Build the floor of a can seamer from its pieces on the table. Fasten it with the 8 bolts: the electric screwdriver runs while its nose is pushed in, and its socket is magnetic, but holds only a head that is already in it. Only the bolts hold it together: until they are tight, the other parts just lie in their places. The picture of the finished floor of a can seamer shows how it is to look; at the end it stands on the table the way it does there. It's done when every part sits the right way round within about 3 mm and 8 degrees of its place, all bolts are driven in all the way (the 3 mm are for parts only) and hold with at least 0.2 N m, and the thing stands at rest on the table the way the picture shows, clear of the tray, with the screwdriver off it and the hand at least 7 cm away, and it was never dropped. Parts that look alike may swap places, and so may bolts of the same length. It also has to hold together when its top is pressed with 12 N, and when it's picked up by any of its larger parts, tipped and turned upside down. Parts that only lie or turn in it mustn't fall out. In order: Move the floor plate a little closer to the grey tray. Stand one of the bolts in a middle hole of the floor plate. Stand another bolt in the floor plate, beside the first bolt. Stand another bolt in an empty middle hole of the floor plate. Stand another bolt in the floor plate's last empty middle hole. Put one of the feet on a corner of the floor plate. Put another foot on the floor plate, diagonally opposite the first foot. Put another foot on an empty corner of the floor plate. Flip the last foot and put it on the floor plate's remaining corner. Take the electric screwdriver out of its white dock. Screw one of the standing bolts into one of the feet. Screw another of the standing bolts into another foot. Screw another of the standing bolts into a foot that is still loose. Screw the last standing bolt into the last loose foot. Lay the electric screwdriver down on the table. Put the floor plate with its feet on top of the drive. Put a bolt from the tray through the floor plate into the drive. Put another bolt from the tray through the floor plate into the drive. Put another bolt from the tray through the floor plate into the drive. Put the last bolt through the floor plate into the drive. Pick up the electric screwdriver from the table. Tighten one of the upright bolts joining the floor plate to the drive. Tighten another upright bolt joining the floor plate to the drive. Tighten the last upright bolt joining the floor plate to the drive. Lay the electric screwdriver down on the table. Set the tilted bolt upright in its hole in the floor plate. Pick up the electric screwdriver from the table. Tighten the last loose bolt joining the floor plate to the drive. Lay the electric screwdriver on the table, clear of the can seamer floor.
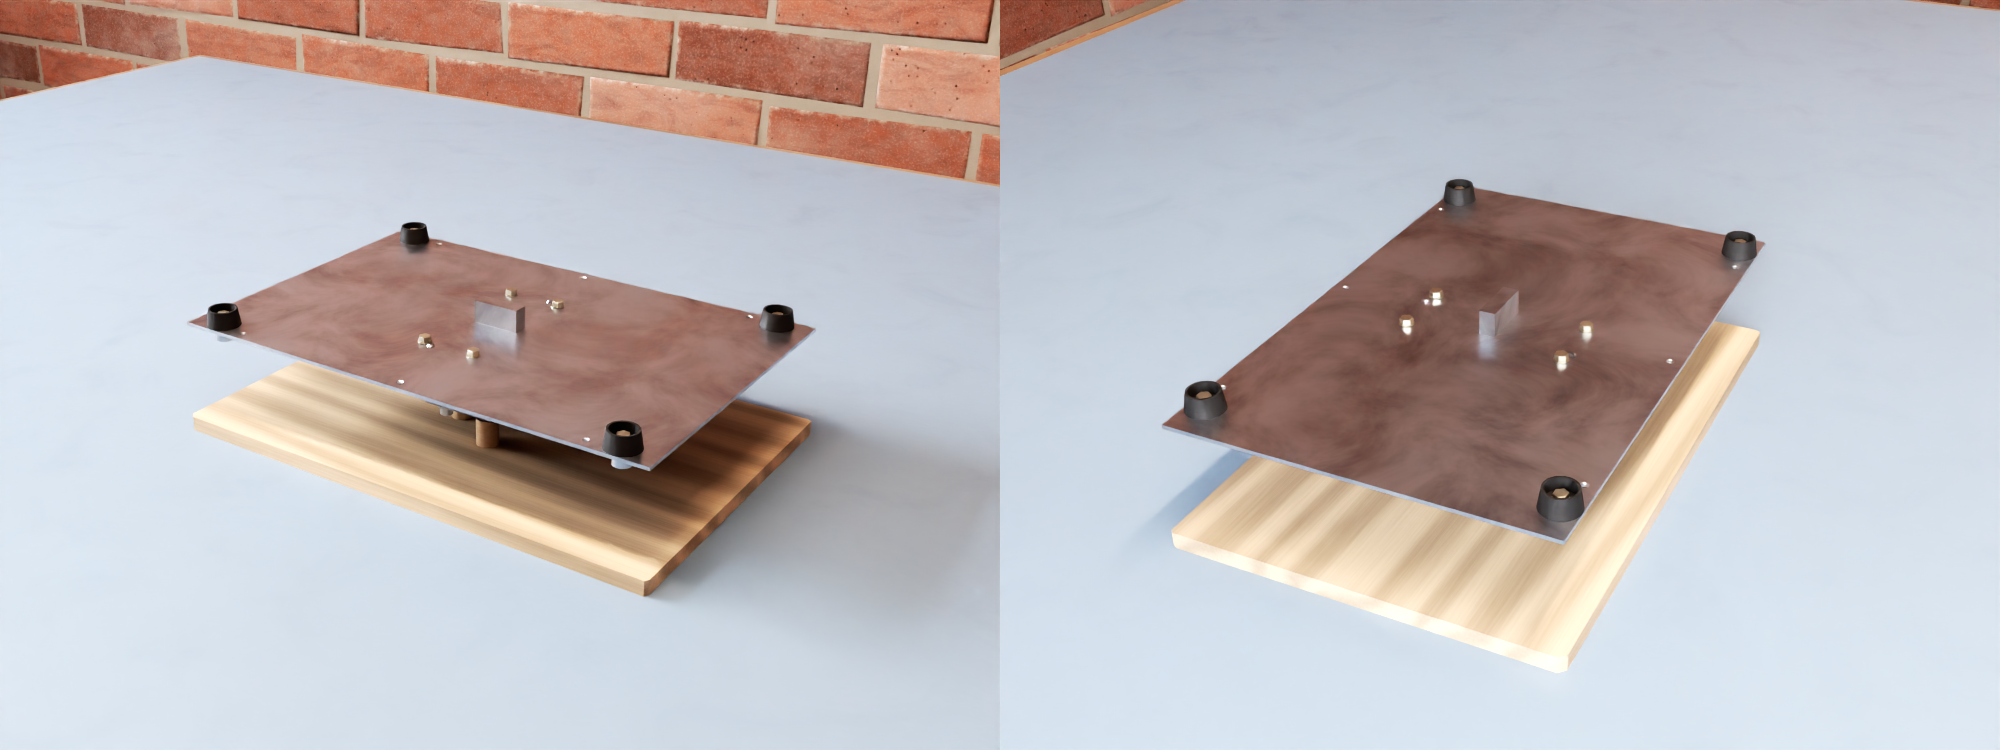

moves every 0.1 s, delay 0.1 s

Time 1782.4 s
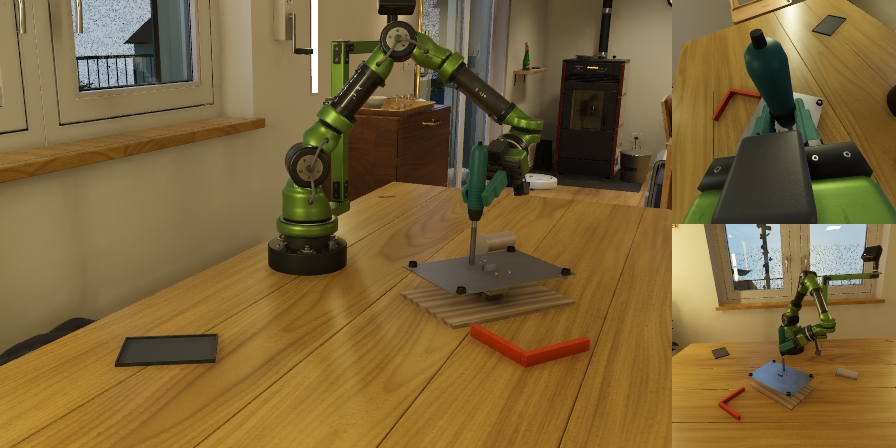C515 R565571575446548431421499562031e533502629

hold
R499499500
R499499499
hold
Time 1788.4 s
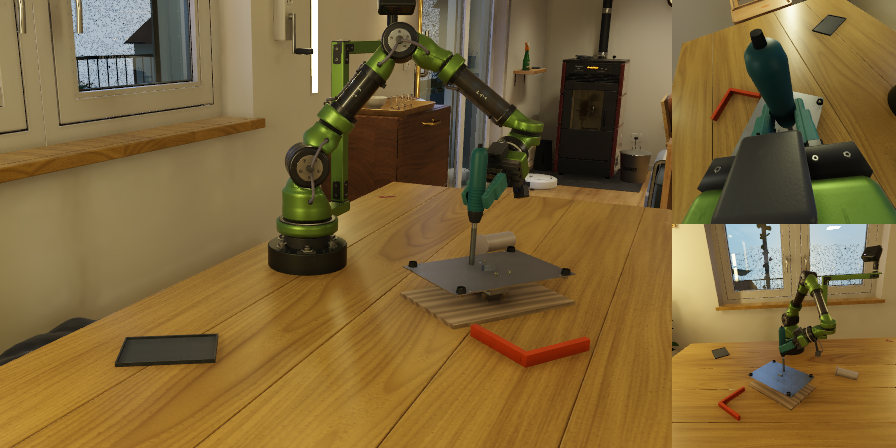C515 R565572575445547431421499562030e533502629

R499499500
hold
hold
hold
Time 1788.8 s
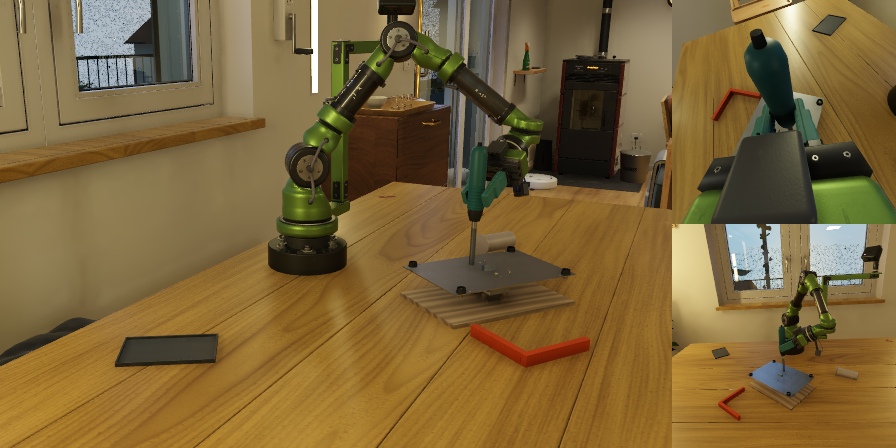C515 R565571575446547431421499562030e533502629

hold
Re502503514
hold
hold
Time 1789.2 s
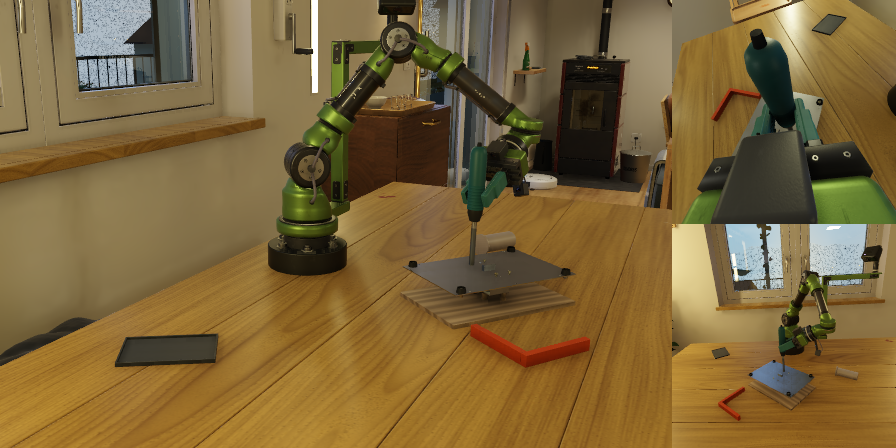C515 R565571575446548431421500562030e533502631

hold
hold
R500501499500499500500
R500501499500497500500
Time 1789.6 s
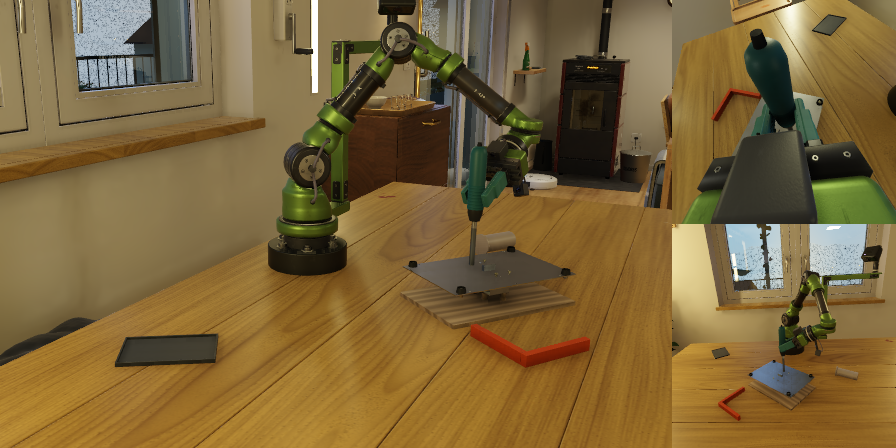C515 R565571575446547431421500561030e533502632

R500500500500496500500
hold
R500499500
R500498500
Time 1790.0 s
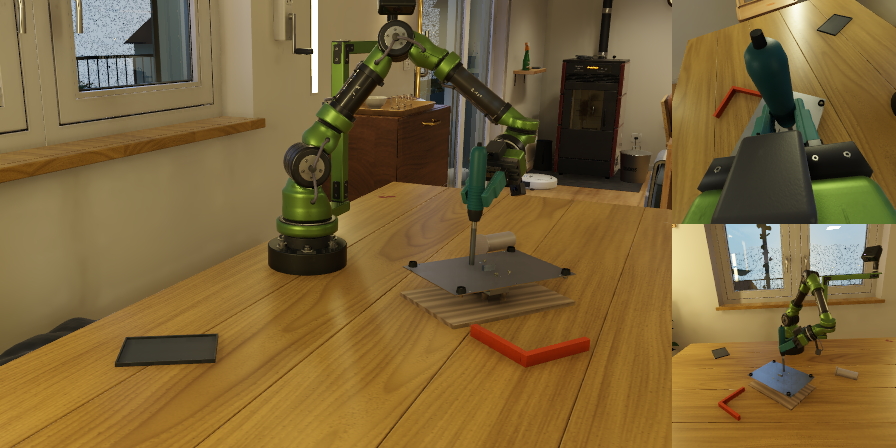C515 R565571575449548429419500558030e532501632

R500497500
R500495500
R500494500
hold
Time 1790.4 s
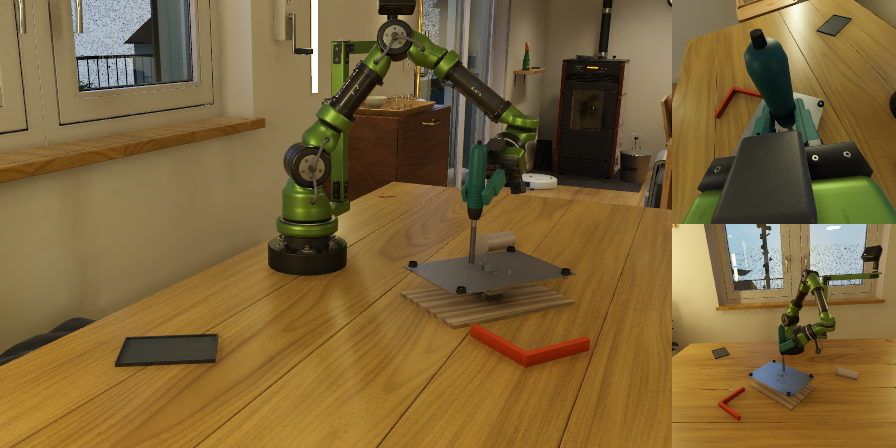C515 R565570575448548429419499558030e531501632

hold
hold
hold
Re500501504
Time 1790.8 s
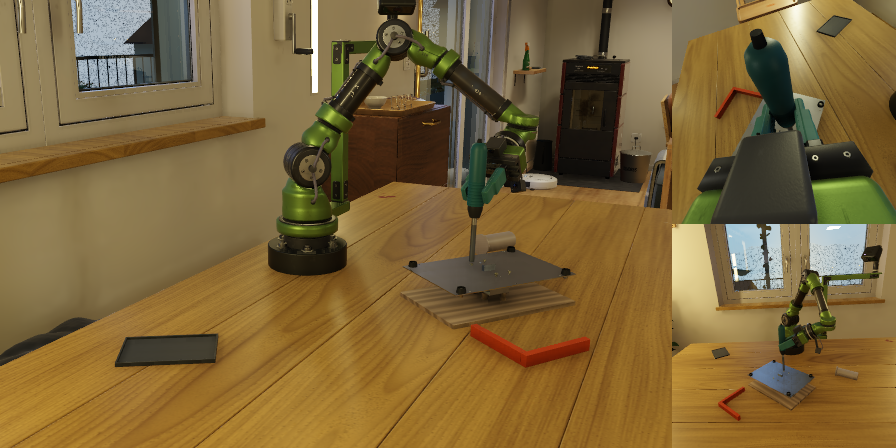C515 R565569575449548429419499558030e531501632

hold
hold
hold
hold
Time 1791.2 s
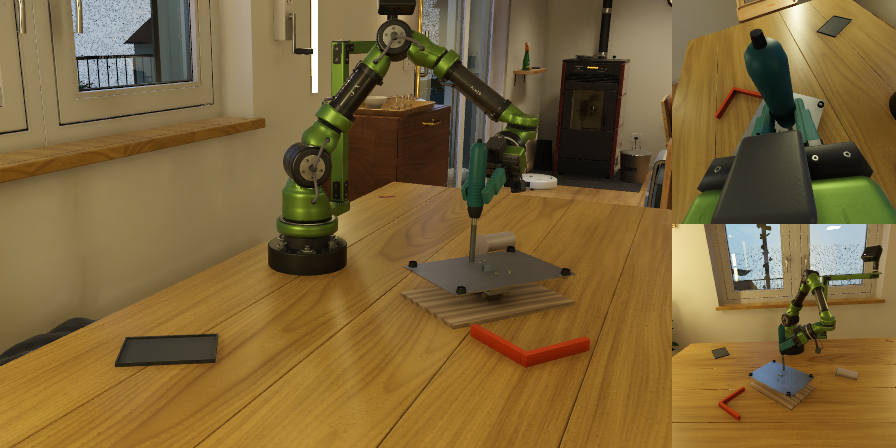C515 R565569575449548429419499558030e531501633

hold
hold
hold
hold
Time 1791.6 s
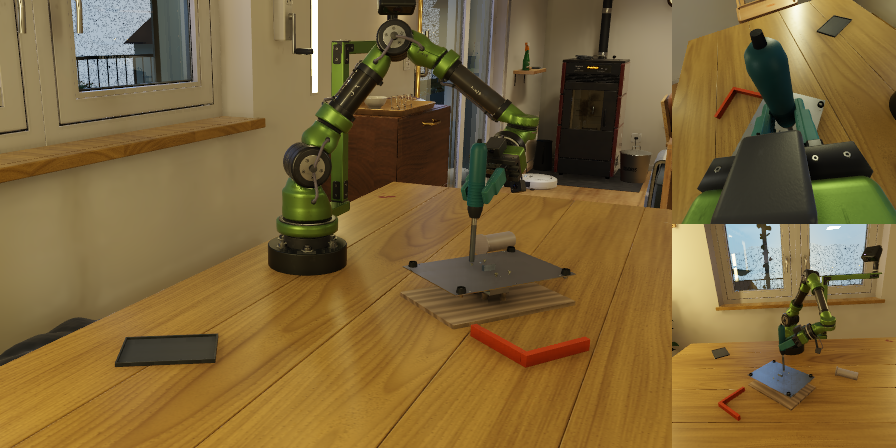C515 R565569575449548429419499558030e531501633

hold
hold
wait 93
R500498499
R501493497
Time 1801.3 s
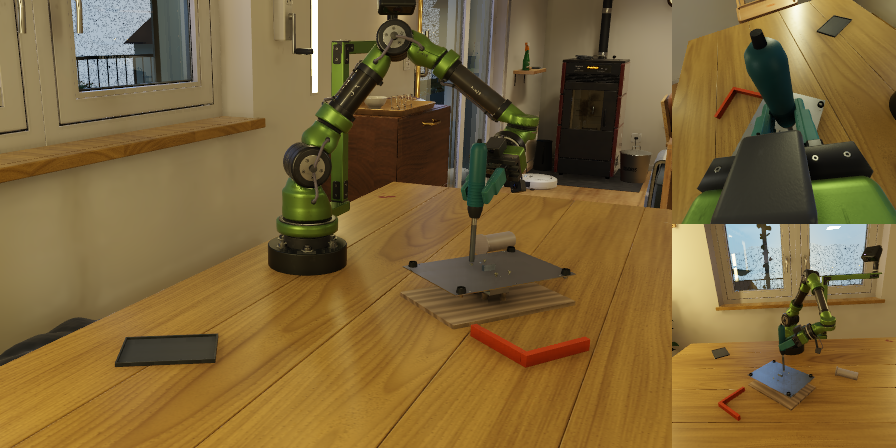C515 R565569575449548429419499558030e531501633

R502489493498502500500
R504487488497505500500
R506488484497509500500
R509491481497511499500
